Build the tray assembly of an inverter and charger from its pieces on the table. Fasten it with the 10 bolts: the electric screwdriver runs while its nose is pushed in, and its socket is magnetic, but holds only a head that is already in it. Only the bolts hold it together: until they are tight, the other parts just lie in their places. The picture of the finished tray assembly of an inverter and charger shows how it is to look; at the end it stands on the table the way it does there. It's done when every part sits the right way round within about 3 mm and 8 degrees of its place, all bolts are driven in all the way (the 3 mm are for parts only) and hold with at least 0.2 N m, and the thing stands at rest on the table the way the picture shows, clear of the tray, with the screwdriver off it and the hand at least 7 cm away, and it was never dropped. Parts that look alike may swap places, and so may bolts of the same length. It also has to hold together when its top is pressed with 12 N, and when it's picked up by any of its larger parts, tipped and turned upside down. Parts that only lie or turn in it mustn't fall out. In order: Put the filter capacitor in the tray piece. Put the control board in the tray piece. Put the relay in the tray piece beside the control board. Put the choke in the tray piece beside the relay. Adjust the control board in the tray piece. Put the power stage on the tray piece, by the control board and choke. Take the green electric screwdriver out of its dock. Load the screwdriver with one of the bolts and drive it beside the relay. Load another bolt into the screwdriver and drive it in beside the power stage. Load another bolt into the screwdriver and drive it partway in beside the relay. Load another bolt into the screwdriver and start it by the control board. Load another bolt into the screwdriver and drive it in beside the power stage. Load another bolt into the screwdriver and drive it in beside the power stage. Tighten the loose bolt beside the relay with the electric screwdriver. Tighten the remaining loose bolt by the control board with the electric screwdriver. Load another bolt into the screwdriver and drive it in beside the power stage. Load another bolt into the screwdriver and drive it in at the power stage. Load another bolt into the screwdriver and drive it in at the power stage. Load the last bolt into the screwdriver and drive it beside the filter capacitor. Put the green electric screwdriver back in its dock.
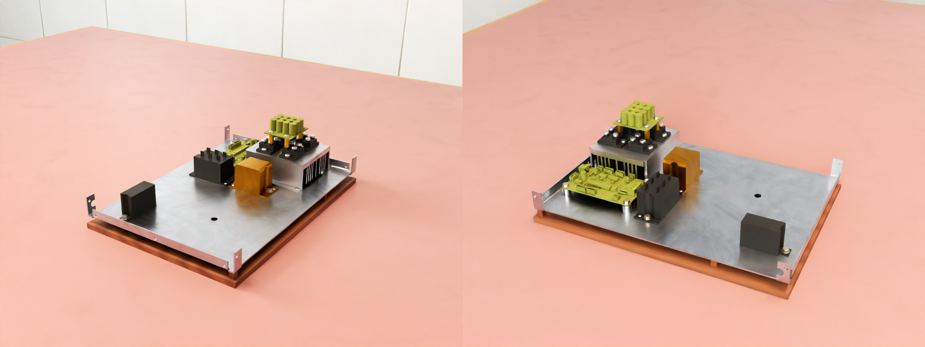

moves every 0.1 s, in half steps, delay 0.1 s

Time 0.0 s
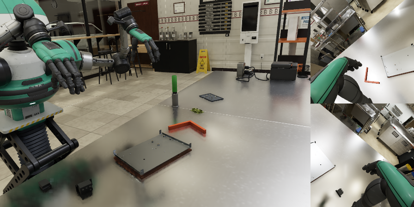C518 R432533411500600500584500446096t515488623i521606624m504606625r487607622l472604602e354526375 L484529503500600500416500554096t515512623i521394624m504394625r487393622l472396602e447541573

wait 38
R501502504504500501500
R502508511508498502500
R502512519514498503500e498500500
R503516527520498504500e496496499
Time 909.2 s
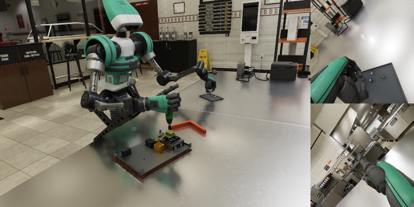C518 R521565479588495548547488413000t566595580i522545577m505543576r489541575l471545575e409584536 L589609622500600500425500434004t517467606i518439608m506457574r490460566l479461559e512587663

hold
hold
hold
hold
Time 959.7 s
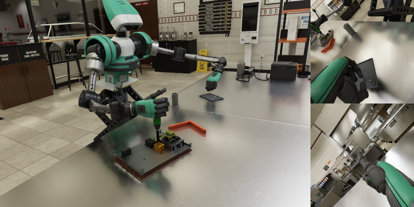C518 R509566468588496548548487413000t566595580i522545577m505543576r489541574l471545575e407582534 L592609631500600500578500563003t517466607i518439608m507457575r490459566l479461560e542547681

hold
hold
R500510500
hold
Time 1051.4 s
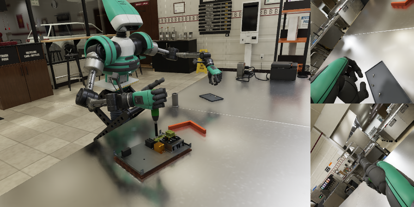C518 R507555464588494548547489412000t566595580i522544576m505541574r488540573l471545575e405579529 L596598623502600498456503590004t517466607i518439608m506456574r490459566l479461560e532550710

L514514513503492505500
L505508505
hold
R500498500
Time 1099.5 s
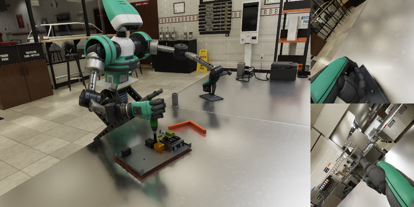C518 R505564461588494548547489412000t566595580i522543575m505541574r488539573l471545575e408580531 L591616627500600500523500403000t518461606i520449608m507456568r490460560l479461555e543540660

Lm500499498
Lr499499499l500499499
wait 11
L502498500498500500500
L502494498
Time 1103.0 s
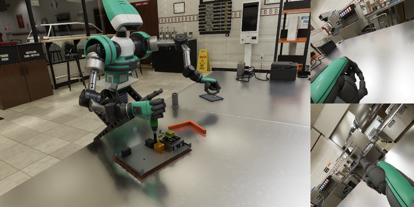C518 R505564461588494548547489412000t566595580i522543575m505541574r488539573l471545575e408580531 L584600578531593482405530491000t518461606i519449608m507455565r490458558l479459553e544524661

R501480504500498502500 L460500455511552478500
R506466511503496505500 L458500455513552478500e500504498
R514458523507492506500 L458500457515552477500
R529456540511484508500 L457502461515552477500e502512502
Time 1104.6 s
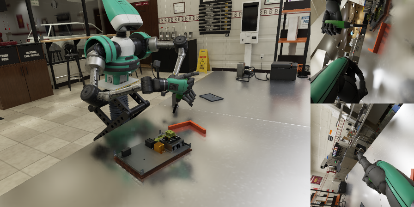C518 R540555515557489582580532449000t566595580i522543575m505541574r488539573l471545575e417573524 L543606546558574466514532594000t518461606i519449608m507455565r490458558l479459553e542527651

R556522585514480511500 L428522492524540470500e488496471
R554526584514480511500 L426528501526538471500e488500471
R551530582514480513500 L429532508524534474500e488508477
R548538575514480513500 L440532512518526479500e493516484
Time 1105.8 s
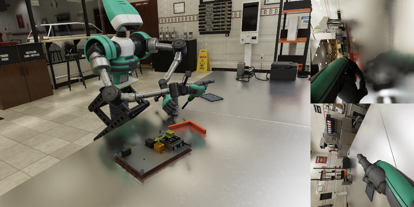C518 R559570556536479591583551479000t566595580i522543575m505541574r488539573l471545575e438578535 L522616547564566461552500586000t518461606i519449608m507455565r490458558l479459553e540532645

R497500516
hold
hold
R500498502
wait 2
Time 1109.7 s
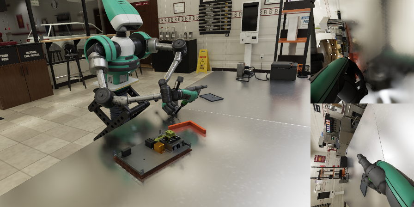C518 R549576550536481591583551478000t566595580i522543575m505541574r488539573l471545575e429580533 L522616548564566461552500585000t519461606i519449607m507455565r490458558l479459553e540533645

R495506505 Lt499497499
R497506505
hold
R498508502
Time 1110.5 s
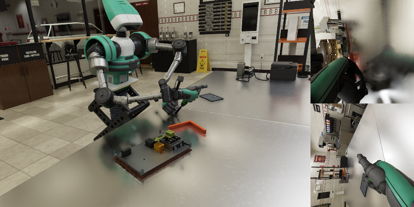C518 R550575549536480591583551478000t566595580i522543575m505541574r488539573l471545575e430580533 L523616547564566461552500586000t518461606i519449607m507455565r490458558l479459553e540533645

R508488491
R507484493500500500500
R509480494
R511480494
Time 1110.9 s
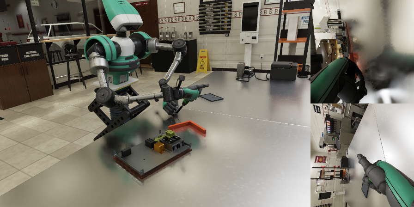C518 R552572547536480591583551479000t566595580i522543575m505541574r488539573l471545575e432579532 L523616547564566461552500586000t517460606i519449608m507455565r490458558l479459553e540532645

R509486496
Lt501497499
hold
hold
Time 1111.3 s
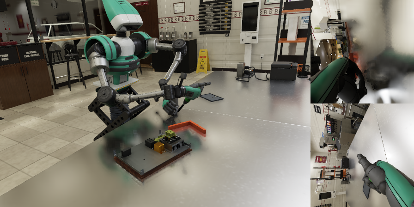C518 R553571546536480591583551479000t566595580i522543575m505541574r488539573l471545575e433578532 L523616547564566461552500586000t517460606i519450607m507455565r490458558l479459553e540532645

hold
hold
hold
hold
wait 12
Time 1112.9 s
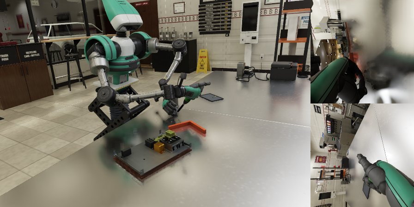C518 R553571546536480591583551479000t566595580i522543575m505541574r488539573l471545575e433578532 L523616547564566461552500586000t517460606i519450607m507455565r490458558l479459553e540532645

hold
hold
hold
hold
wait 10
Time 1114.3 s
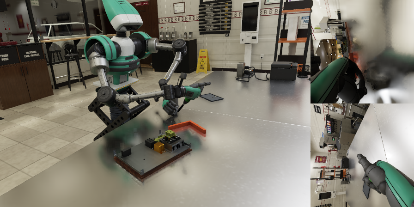C518 R553571546536480591583551479000t566595580i522543575m505541574r488539573l471545575e433578532 L523616547564566461552500586000t517460606i519450607m507455565r490458558l479459553e540532645

hold
hold
hold
hold
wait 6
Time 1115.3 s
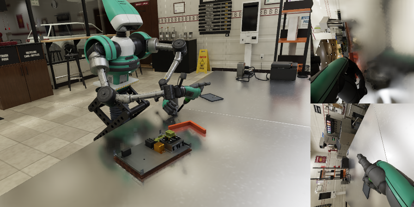C518 R553571546536480591583551479000t566595580i522543575m505541574r488539573l471545575e433578532 L523616547564566461552500586000t517460606i519450607m507455565r490458558l479459553e540532645

hold
hold
hold
hold
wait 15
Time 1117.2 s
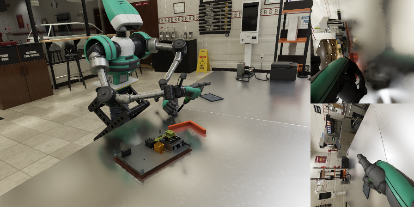C518 R553571546536480591583551479000t566595580i522543575m505541574r488539573l471545575e433578532 L523616547564566461552500586000t517460606i519450607m507455565r490458558l479459553e540532645

hold
hold
hold
hold
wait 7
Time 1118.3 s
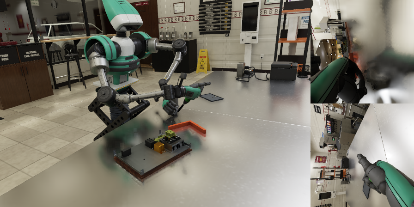C518 R553571546536480591583551479000t566595580i522543575m505541574r488539573l471545575e433578532 L523616547564566461552500586000t517460606i519450607m507455565r490458558l479459553e540532645

hold
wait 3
R500494500 L498496502m500500501
R502490498 L497490504t500500499i500499500m500500502r500500502l501501502
R504478491498502500500 L498476508497494504500t500503500i499494500m500503505r501503504l500501503
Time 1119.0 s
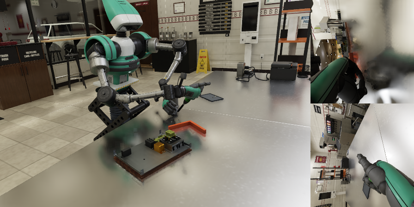C518 R553570546536480591583551479000t566595580i522543575m505541574r488539573l471545575e433578532 L522615547564566461552500586000t517460606i519450607m507455566r490459559l479459553e540532646

R500464480495506497500 L502458513492486511500t500505501i499492501m499501504r500501506l500500504
R493450466489512494500e480482476 L512442521486478520500t500504501l500500503
R481444451485518493500 L527432528478468528500t500503501i499496501m500500502r500499503
R473444433484522491500 L541434537475460534500t500502500m500501503r500500502l500500501
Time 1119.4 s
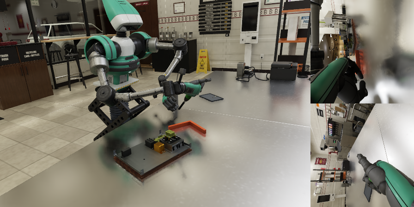C518 R552563541541483590583547471000t566595580i522543575m505541574r488539573l471545575e430575528 L524606551562569463541511591000t517464606i518442608m506457570r490460564l478460557e543531655

R466450418482524488500 L552444545474454538500m500500502l500501501
R463460409482526486500 L559456551474450540500i500499500m500500502e510520582
R464468405480526486500 L563464553474448538500m500499502
R464474405480526488500 L563470553474446536500t500501500l501500501
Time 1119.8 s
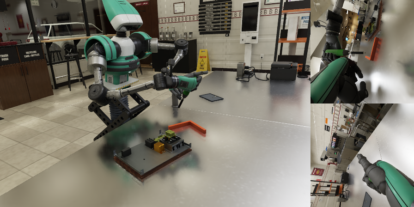C518 R546554523555489583580534451000t566595580i522543575m505541574r488539573l471545575e421572524 L534596561553578468503536593002t517466606i518440608m506457573r490460566l478460559e545534672

R460474406480526488500 L562476555476444536500e499516557
R460476406480526486500 L564480558479442534500l500500501
R462480407480526486500 L564482558481442533500
R464484407480528486500e481500502 L563488560483442533500e494504538
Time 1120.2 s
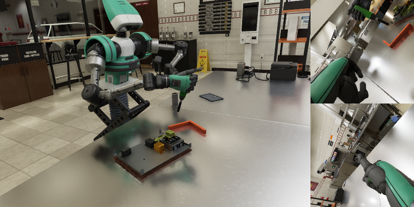C518 R539550503569494572572518433000t566595580i522543575m505541574r488539573l471545575e416572523 L547591573544586474457546578003t517466606i518440608m506457574r490460566l479460559e544538684

R464490407478530485500 L565492560485440532500
R465492413478530485500 L565492560488438530500t500501500i500499499
R466500424480528486500 L567498561488438530500
R471502441482524488500 L569502561490438529500i500499500e497498514
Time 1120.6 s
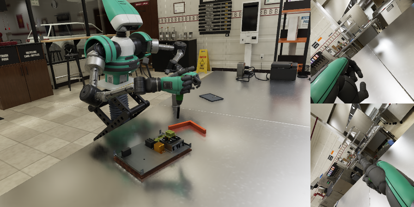C518 R532548481583495556556498417000t566595580i522543575m505541574r488539573l471545575e414574525 L562590587531593481416537540004t517467606i518439607m506457574r490460566l478461560e543538690

R479502461486518491500 L569506561492436527500
R488500479491512494500 L568508559495436525500
L566514558497436526500
L564516556497434524500e503500484
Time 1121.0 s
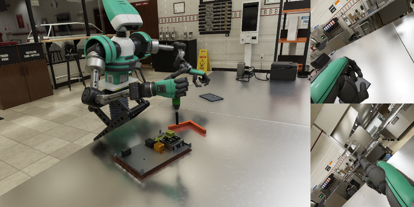C518 R529549475588495548547489412000t566595580i522543575m505541574r488539573l471545575e414577527 L575592600520597487402520496005t517467606i518439608m506457574r490460566l478461560e543539691

L562522555500434522500
L559528553502434521500
L553534550504434519500
L548540544505436517500
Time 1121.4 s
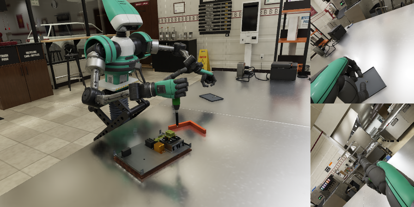C518 R529549475588494548547489412000t566595580i522543575m505541574r488539573l471545575e414577527 L587598612509599494413505451005t517467606i518439608m506457574r490460566l478461560e543541685

L540544537505442515500
L527542528505454513500e500514457
L517534518505470507500
L510522510504482503500
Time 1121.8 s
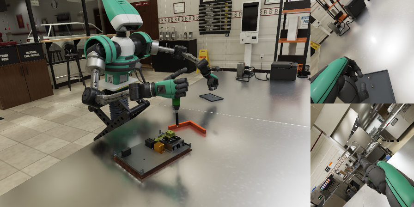C518 R529549475588494548547490412000t566595580i522543575m505541574r488539573l471545575e414577527 L593606618500600499433499426005t517467606i518439608m506457574r490460566l478461560e543544677

hold
hold
hold
L500498500500500500500
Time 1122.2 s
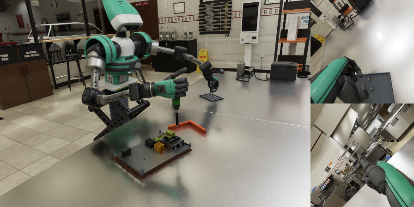C518 R529548475588494548547489412000t566595580i522543575m505541574r488539573l471545575e414577527 L594608618500600500437500422005t517467606i518439608m506457574r490460566l478461560e543545676

hold
hold
hold
hold
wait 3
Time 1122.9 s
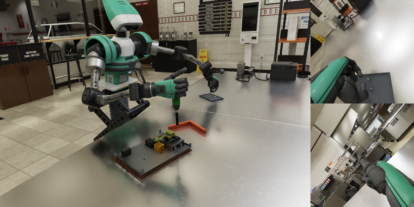C518 R529549475588494548547489412000t566595580i522543575m505541574r488539573l471545575e414577527 L594608618500600500437500422005t517467606i518439608m506457574r490460566l478461560e543545676

hold
hold
hold
hold
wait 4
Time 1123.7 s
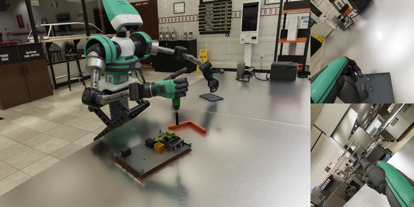C518 R529549475588494548547489412000t566595580i522543575m505541574r488539573l471545575e414577527 L594608618500600500437500422005t517467606i518439608m506457574r490460566l478461560e543545676

hold
hold
hold
hold
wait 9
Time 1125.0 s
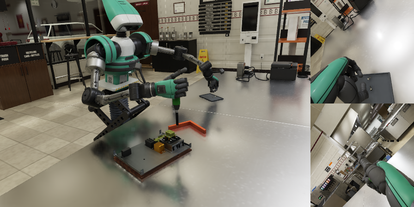C518 R529549475588494548547489412000t566595580i522543575m505541574r488539573l471545575e414577527 L594608618500600500437500422005t517467606i518439608m506457574r490460566l478461560e543545676

hold
hold
hold
hold
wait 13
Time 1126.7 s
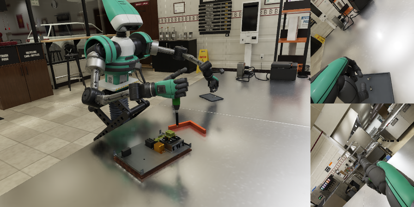C518 R529549475588494548547489412000t566595580i522543575m505541574r488539573l471545575e414577527 L594608618500600500437500422005t517467606i518439608m506457574r490460566l478461560e543545676

hold
hold
hold
hold
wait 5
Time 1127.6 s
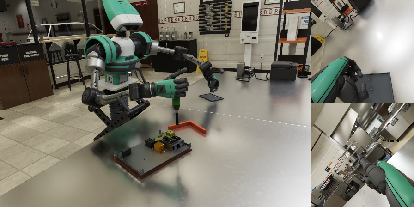C518 R529549475588494548547489412000t566595580i522543575m505541574r488539573l471545575e414577527 L594608618500600500437500422005t517467606i518439608m506457574r490460566l478461560e543545676

hold
hold
hold
hold
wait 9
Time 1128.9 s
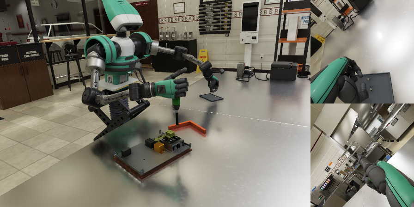C518 R529549475588494548547489412000t566595580i522543575m505541574r488539573l471545575e414577527 L594608618500600500437500422005t517467606i518439608m506457574r490460566l478461560e543545676

hold
hold
hold
hold
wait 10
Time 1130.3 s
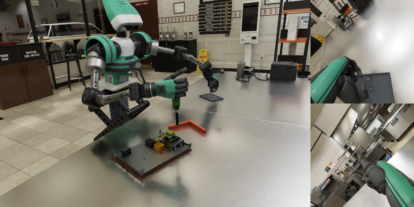C518 R529549475588494548547489412000t566595580i522543575m505541574r488539573l471545575e414577527 L594608618500600500437500422005t517467606i518439608m506457574r490460566l478461560e543545676

hold
hold
hold
hold
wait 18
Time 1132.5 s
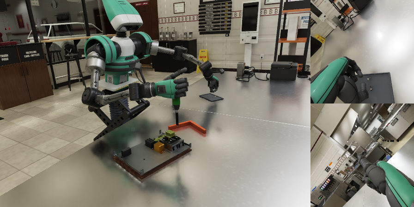C518 R529549475588494548547489412000t566595580i522543575m505541574r488539573l471545575e414577527 L594608618500600500437500422005t517467606i518439608m506457574r490460566l478461560e543545676

hold
hold
hold
hold
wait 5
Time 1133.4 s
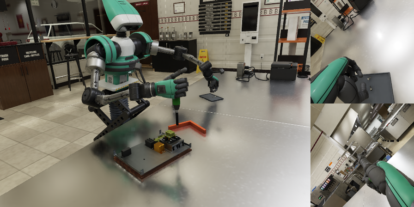C518 R529549475588494548547489412000t566595580i522543575m505541574r488539573l471545575e414577527 L594608618500600500437500422005t517467606i518439608m506457574r490460566l478461560e543545676

hold
hold
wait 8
R498500502
R495504503
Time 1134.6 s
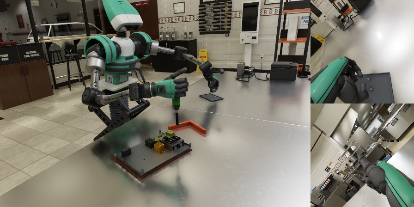C518 R529549475588494548547489412000t566595580i522543575m505541574r488539573l471545575e414577527 L594608618499600500437500422005t517467606i518439608m506457574r490460566l478461560e543545676

R495506503
R495508503
R493508503
R493508505
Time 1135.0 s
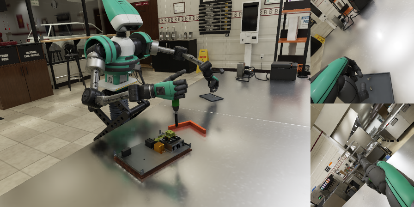C518 R528551476588494548547490412000t566595580i522543575m505541574r488539573l471545575e414578529 L594608618499600500437500422005t517467606i518439608m506457574r490460566l478461560e543545676

R493508505
R495508505
R495508505
R495508505
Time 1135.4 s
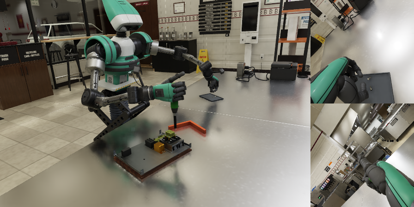C518 R527553476588494548547489412000t566595580i522543575m505541574r488539573l471545575e413579530 L594608618499600500437500422005t517467606i518439608m506457574r490460566l478461560e543545676

R493508505
R493508503
R493508503498500502500
R495508503
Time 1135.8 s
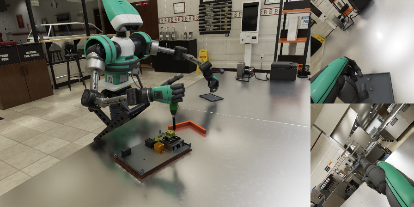C518 R526555477588495548547489412000t565595580i522543575m505541574r488539573l471545575e412580531 L594608618500600500437500422005t517467606i518439608m506457574r490460566l478461560e543545676

R495508505
R495510505
R495510503
R498508502
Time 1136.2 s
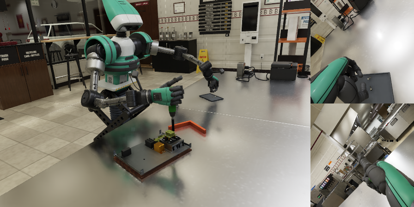C518 R525557478588495548547489413000t566595580i522543575m505541574r488539573l471545575e411582532 L594608618500600500437500422005t517467606i518439608m506457574r490460566l478461560e543545676

R498510500
R500512500
R500512502
R500510502
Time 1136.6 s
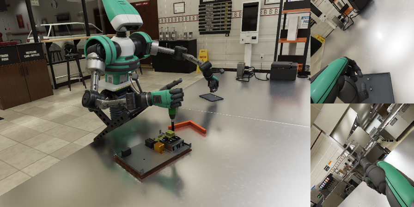C518 R525560478588495548547489413000t566595580i522543575m505541574r488539573l471545575e412583534 L594608618499600500437500422005t517467606i518439608m506457574r490460566l478461560e543545676

R498510500
R498510500e498500502
R498510500
R496508499
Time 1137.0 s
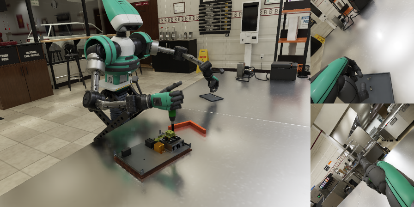C518 R524563477588495548547489413000t565595580i522543575m505541574r488539573l471545575e412583534 L594608618500600500437500422005t517467606i518439608m506457574r490460566l478461560e543545676

R496506499
R498504500
R498504500
R498502500
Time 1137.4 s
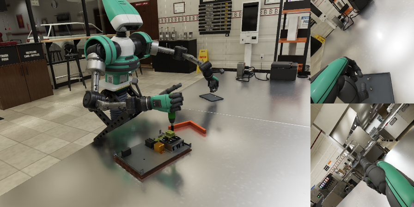C518 R524564477588495548547489413000t565595580i522543575m505541574r488539573l471545575e412584535 L594608618499600500437500422005t517467606i518439608m506457574r490460566l478461560e543545676

R500502500
R500502500
R500502500
R498502500
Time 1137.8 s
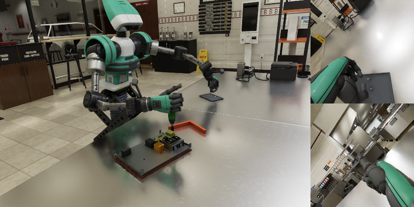C518 R524565477588495548547489413000t565595580i522543575m505541574r488539573l471545575e413584535 L594608618500600500437500422005t517467606i518439608m506457574r490460566l478461560e543545676

R500502500
R500502502
R500502502
R498502500
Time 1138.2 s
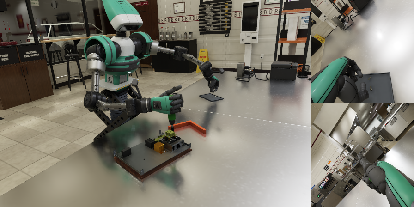C518 R524566477588495548547489413000t566595580i522543575m505541574r488539573l471545575e413584536 L594608618500600500437500422005t517467606i518439608m506457574r490460566l478461560e543545676

R500498500
hold
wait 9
R502500502
R504502503
